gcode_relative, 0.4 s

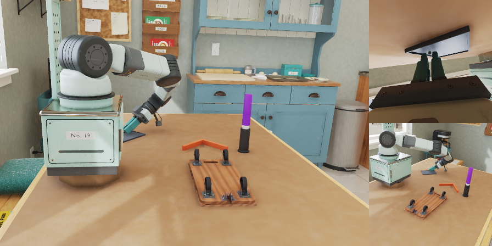R 103 440 23, -71 -34 -62, 43 -90 0, 11. Camera 144 -1026 453, 14 95 -26, 99 -14 4

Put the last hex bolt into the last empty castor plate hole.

G91 G1 X0.8 Y-0.6 Z-2.0 A0.0 B0.0 C0.0 S0.0
